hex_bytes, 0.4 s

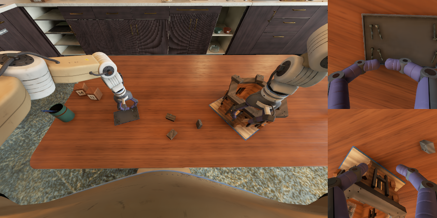R 339 409 234, 0 100 0, -92 0 38, 48, tips 0 -33 146, 0 32 147. L -205 548 383, 9 100 3, -92 9 -38, 7, tips 0 12 130, 0 -11 131. Base. Head 0 55. Camera 580, 0 82 57, 100 0 0

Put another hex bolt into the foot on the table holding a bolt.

8008008008008008009DB8008008008008008007FD7F68267FC7F9795F0F800800800800800800800800800800800
